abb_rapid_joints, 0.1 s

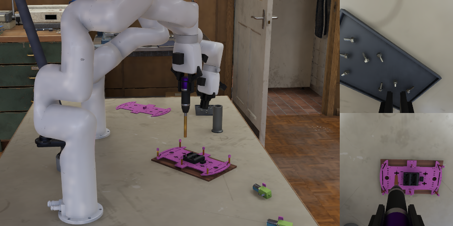R joints 59 9 -11 99 2 73 3, 402 61 268, -1 -1 -100, 69 -72 0, 31. L joints 14 52 -55 93 42 72 -22, 547 575 46, -18 -10 -98, 51 -86 0, 10. Camera 208 -1636 709, 8 95 -30, 100 -8 0
T_ROB_R: MoveAbsJ [59.2,9.2,-11.2,99.1,1.7,72.8,3.4], vmax, fine, tool0;
T_ROB_R: g_MoveTo 31.4;
T_ROB_L: MoveAbsJ [14.4,52.1,-54.6,93.1,42.2,71.9,-22.1], vmax, fine, tool0;
T_ROB_L: g_MoveTo 9.8;

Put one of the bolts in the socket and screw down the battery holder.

T_ROB_R: MoveAbsJ [59.2,9.2,-11.2,99.0,1.7,73.0,3.4], vmax, fine, tool0;
T_ROB_R: g_MoveTo 18.9;
T_ROB_L: MoveAbsJ [13.7,53.0,-53.6,93.1,42.5,70.7,-23.4], vmax, fine, tool0;
T_ROB_L: g_MoveTo 9.9;
